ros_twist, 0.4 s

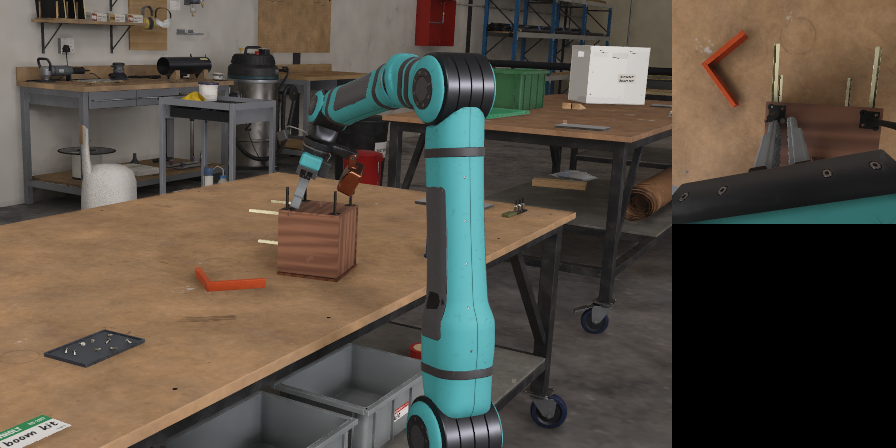R 625 -326 171, 28 15 -95, 48 -88 0, 11. Base. Camera -501 1337 555, 51 -83 -21, -85 -53 3

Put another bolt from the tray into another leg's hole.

twist: {linear: {x: -0.011, y: -0.009, z: 0.053}, angular: {x: 0.00, y: 0.00, z: 0.00}}
gripper: {position: 0.011}
cmd_vel: {linear: {x: 0.000, y: 0.000}, angular: {z: 0.000}}
